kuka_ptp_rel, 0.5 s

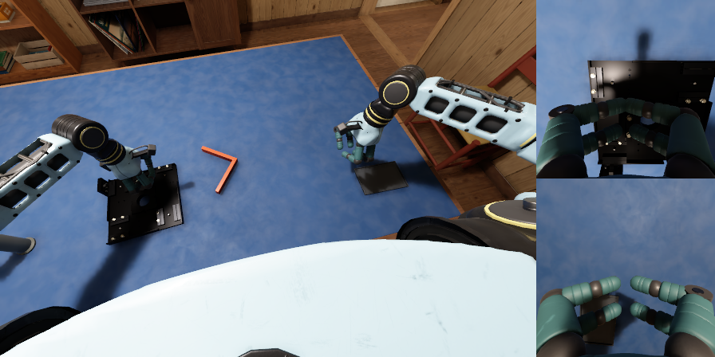R joints 36 79 -50 117 87 -76 28, 386 -304 865, -2 21 -98, 99 10 0, 9, tips 19 -13 109, 19 13 109, -19 13 109, -19 -13 109. L joints 47 58 -61 99 73 -80 40, 460 270 811, 0 -12 -99, -100 -7 1, 0, tips 19 5 108, 19 -6 108, -19 -11 109, -19 12 109. Torso joints 689. Base. Camera 114 -14 1368, 43 -10 -90, -22 -97 0

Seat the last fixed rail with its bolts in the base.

R: GRIP(9.1)
